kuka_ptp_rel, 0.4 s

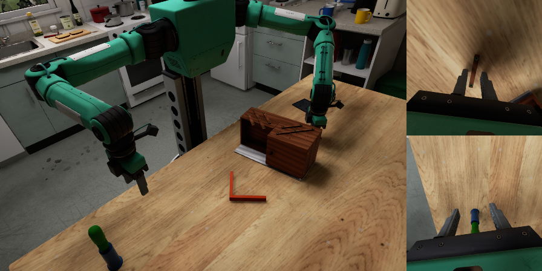R joints 82 87 -83 97 -90 89 -88, 480 -606 1012, 0 0 -100, 99 14 0, 61. L joints 76 35 -106 89 77 -67 105, 591 183 785, 0 1 -100, 72 -70 -1, 26. Torso joints 675. Base. Camera 1002 -740 1544, -63 47 -61, 65 75 -10

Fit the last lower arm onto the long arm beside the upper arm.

L: PTP_REL {A1 -0.83, A2 -0.24, A3 -0.09, A4 -0.60, A5 -0.84, A6 1.00, A7 -0.40}
